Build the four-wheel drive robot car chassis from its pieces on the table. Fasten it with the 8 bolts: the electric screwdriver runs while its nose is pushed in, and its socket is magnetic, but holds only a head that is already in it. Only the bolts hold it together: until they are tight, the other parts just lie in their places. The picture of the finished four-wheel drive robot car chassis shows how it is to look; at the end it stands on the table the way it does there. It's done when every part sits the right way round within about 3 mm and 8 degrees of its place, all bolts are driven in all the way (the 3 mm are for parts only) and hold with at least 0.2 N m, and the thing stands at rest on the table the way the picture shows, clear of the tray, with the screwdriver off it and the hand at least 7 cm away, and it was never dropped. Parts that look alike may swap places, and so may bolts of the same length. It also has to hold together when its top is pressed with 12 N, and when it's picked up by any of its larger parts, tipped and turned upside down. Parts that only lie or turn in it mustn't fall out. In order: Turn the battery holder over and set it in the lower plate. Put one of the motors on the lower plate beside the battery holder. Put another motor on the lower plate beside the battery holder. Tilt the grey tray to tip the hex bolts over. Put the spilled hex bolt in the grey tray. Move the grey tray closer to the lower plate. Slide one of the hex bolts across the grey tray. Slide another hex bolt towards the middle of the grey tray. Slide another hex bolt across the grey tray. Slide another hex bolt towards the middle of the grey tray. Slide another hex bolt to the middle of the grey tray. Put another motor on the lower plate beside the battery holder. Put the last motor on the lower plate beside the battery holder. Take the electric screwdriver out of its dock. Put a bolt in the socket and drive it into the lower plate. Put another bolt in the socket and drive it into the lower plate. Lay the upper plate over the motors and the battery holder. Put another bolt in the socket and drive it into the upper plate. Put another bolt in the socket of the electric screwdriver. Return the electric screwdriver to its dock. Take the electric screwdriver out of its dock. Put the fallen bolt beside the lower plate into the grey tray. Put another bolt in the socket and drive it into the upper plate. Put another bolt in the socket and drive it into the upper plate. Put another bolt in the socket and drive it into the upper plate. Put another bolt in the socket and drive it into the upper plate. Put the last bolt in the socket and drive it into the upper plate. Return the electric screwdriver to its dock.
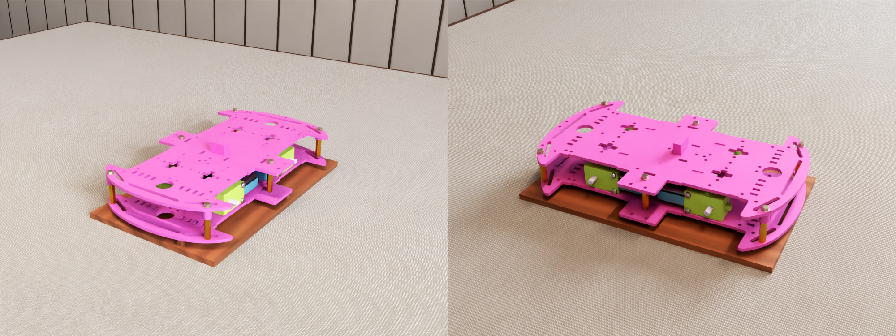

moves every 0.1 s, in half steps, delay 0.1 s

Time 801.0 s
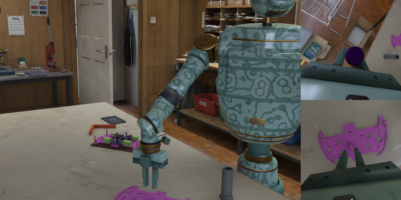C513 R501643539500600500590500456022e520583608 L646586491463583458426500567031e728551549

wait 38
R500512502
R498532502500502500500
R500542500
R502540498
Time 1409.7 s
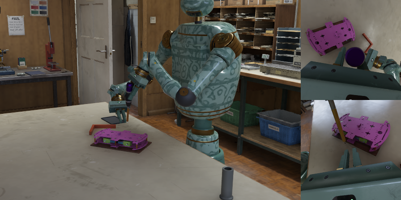C513 R463637712527564428408496461015e488593806 L474600696451587499460478589031e540586646

R442492450533466519500 L490488485469546499500
R442494452533468519500 L492500489472542500500
R445498456529470516500 L495514493484526500500
R452504461524474514500 L499524496494508501500
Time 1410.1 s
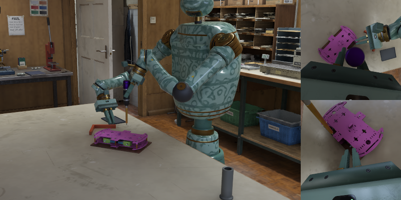C513 R449636700534584457423498436010e474585781 L472600693451587496493500600031e538583643

R470514476518484511500 L502520500
R486522490509494507500
R498516498
hold
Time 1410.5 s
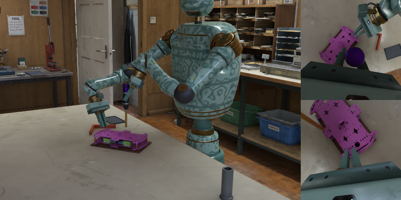C513 R445640696532589467429500430010e472581770 L472603693451587496493500600031e539584643

R500500500
R500500500
hold
hold
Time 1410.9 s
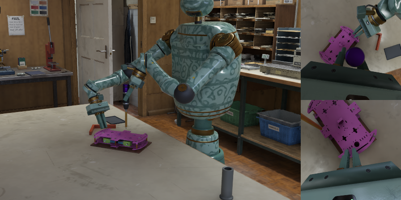C513 R444640696532589466428499430010e472581770 L472603693451587496493500600031e539584643

hold
hold
hold
hold
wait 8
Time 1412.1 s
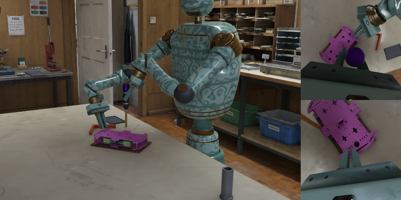C513 R444640696532589466428499430010e472581770 L472603693451587496493500600031e539584643

hold
hold
hold
hold
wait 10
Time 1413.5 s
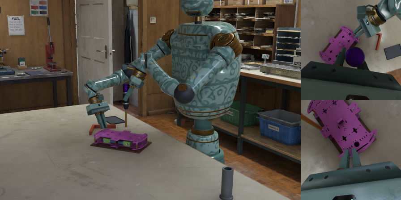C513 R444640696532589466428499430010e472581770 L472603693451587496493500600031e539584643

hold
hold
hold
hold
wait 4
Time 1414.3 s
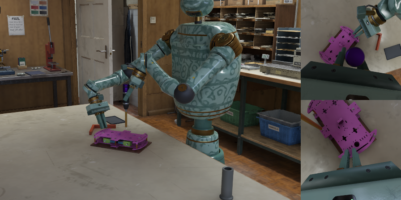C513 R444640696532589466428499430010e472581770 L472603693451587496493500600031e539584643

hold
hold
hold
hold
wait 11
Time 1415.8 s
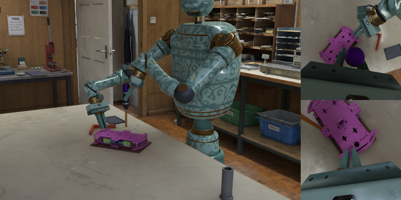C513 R444640696532589466428499430010e472581770 L472603693451587496493500600031e539584643

hold
hold
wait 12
R502502500 L502500502
R500504500 L502506502
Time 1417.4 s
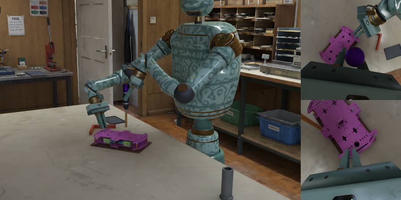C513 R445641696532589466428499430010e472581770 L472603693451587496493500600031e539584643

R500506500500498500500 L502510500
R502506500 L502510500
R502506500 L502506502
R502506500 L504504501
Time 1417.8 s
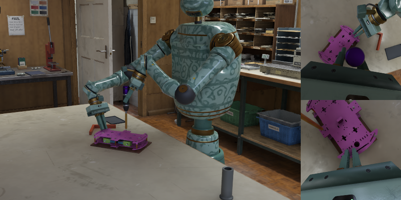C513 R444642696532589467429500430010e472582769 L472606693451587496493500600031e540585643

R500506500
L502502500
hold
hold
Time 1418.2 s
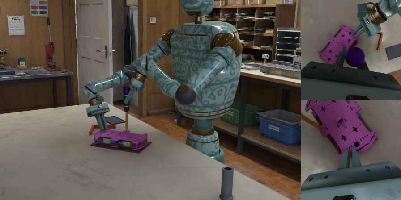C513 R444642696532589467429500430011e472582768 L472606693451587496493500600031e541586643

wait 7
L500498502
L500500502
L500500500
hold
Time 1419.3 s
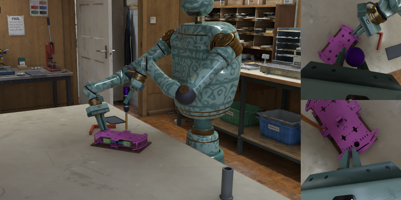C513 R444642696532589467429500430011e472582768 L472607693451587496493500600031e541586643

hold
hold
hold
hold
hold
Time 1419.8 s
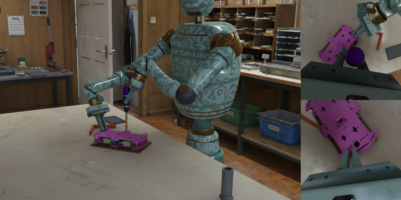C513 R444642696532589467429500430011e472582768 L472607693451587496493500600031e541586643

hold
hold
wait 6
L498500500
L498502498
